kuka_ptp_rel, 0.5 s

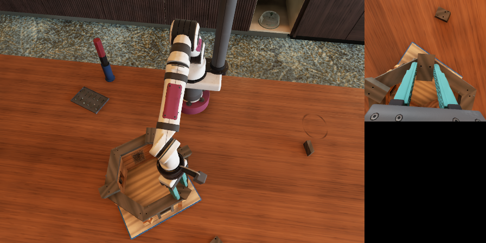R joints 3 35 82 -9 70 87, 478 15 180, 8 15 -99, 91 -41 1, 33. Camera 707 46 936, -53 -6 -85, -12 99 0

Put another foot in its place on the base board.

PTP_REL {A1 -0.02, A2 0.27, A3 0.14, A4 0.19, A5 -0.51, A6 0.07}
GRIP(52.2)
